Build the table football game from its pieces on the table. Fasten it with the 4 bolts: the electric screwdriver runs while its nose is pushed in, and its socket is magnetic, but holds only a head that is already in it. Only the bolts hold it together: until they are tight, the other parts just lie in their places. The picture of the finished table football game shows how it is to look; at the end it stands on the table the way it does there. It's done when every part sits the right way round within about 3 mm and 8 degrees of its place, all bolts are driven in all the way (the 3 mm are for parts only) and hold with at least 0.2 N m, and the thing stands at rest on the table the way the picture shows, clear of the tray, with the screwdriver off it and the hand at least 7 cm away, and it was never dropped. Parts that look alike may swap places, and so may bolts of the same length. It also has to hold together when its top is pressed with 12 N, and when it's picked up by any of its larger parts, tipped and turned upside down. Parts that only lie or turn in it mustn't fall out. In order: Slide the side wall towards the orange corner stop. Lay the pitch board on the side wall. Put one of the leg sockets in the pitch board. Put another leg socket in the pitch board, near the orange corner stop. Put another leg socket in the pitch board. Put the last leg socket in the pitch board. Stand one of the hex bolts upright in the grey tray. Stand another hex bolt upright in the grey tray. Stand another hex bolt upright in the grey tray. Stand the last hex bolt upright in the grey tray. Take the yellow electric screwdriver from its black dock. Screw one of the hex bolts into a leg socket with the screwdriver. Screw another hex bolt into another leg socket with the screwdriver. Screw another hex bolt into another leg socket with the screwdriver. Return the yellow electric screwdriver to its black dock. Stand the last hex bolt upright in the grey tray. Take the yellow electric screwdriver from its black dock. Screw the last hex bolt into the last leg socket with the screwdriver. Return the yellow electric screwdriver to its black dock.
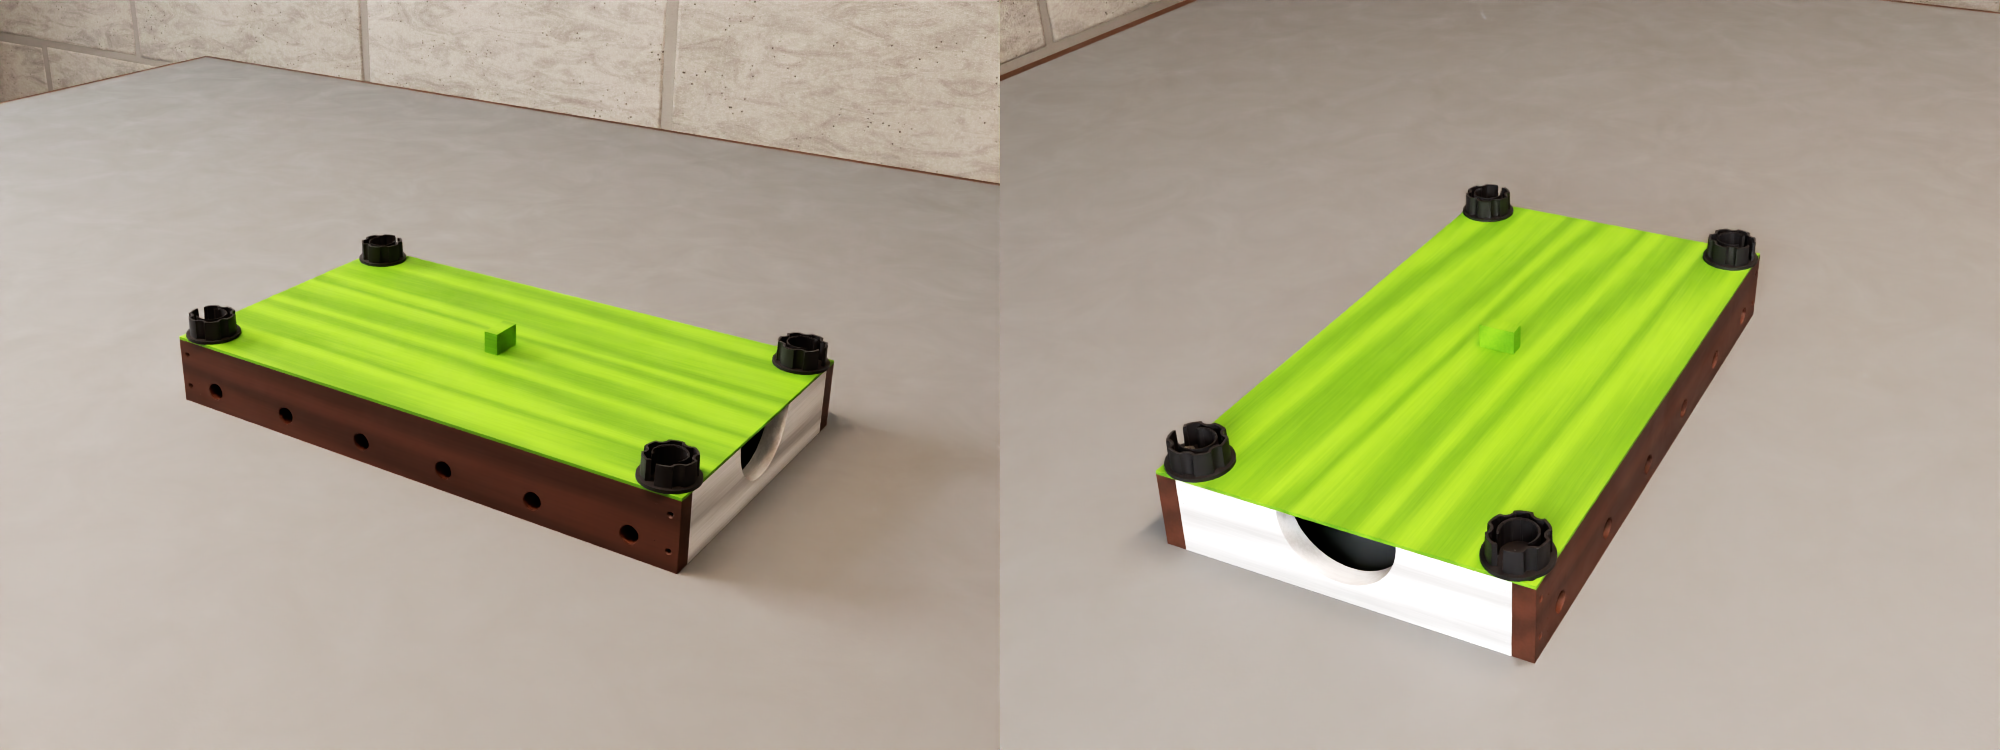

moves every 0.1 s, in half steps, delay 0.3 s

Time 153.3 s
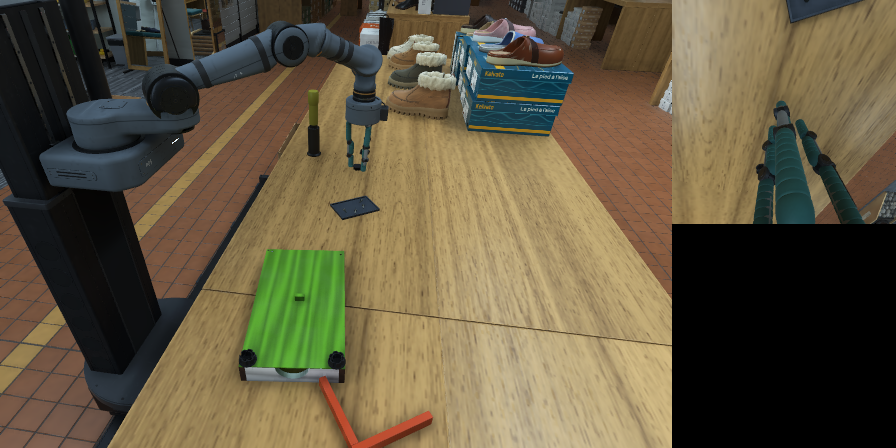C534 R514641543499600500440500420038e465552515

B500544500
B500536500
B500526500
B500515500
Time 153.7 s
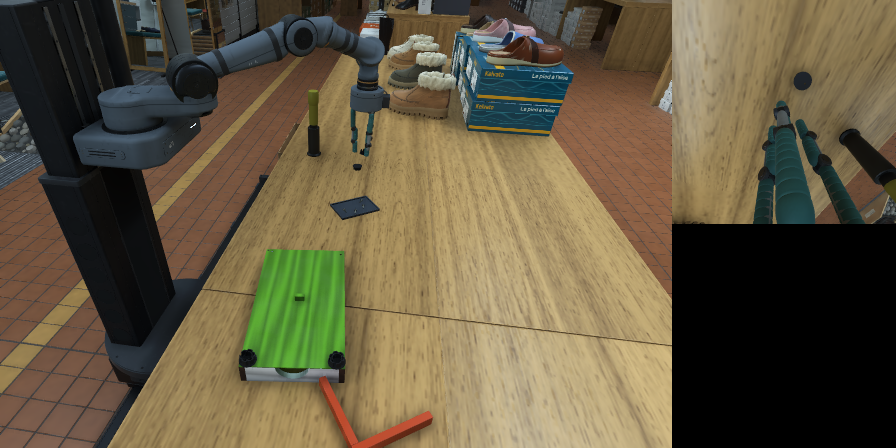C534 R518642568499600500440499420038e469552541

hold
hold
hold
hold
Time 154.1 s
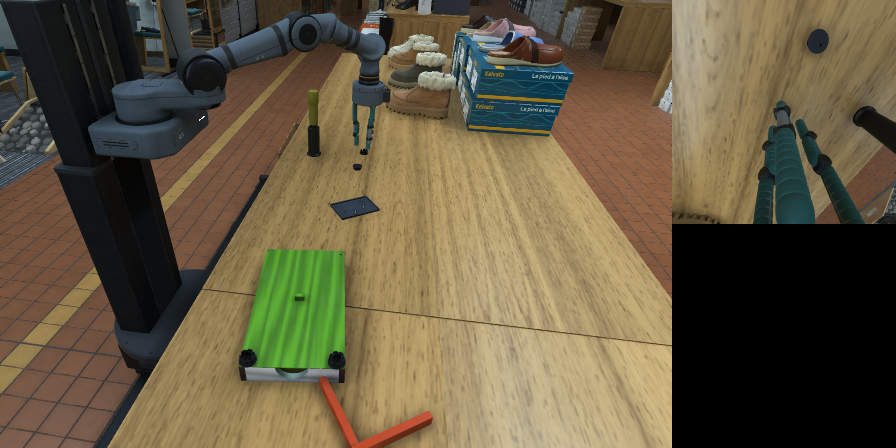C534 R519642580499600500440499420038e470552553

hold
hold
hold
hold
